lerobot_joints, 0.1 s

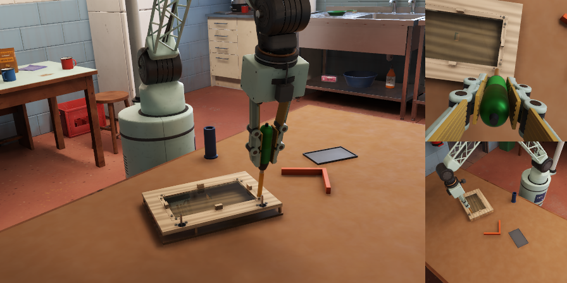R joints 83 39 88 1 66 3, 132 -758 174, -2 24 -97, 100 6 0, 31. Torso joints 5. Base. Camera -252 -1659 574, 26 90 -35, 95 -29 -5
{"j1.pos": 82.8, "j2.pos": 38.8, "j3.pos": 88.5, "j4.pos": 0.8, "j5.pos": 66.2, "j6.pos": 3.2, "grip.pos": 18, "t1.pos": 5.3, "forward.pos": 0.0, "left.pos": 0.0, "turn_left.pos": 0.0}

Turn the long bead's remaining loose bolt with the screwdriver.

{"j1.pos": 82.5, "j2.pos": 38.9, "j3.pos": 88.6, "j4.pos": 0.4, "j5.pos": 66.2, "j6.pos": 3.5, "grip.pos": 11, "t1.pos": 5.4, "forward.pos": 0.0, "left.pos": 0.0, "turn_left.pos": 0.0}
